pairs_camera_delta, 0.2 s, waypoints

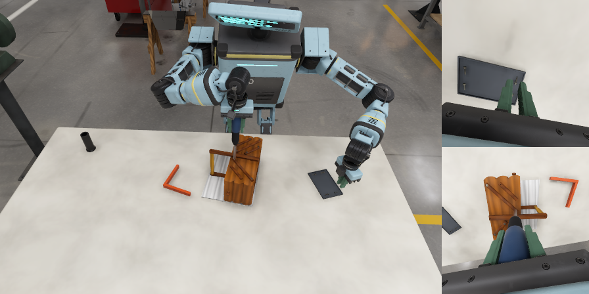R 56 -68 1088, 0 70 72, -100 -3 3, 34. L 516 156 1248, 0 70 71, 28 69 -67, 12. Base. Camera 1823, 0 -70 -71

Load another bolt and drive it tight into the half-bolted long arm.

R: position x=+0 y=+3 z=+3 rotation rx=+0.1 ry=+0.1 rz=-0.1 grip=-33 | L: position x=-5 y=+18 z=+11 | base forward=+0 left=+0 turn_left=+0.0
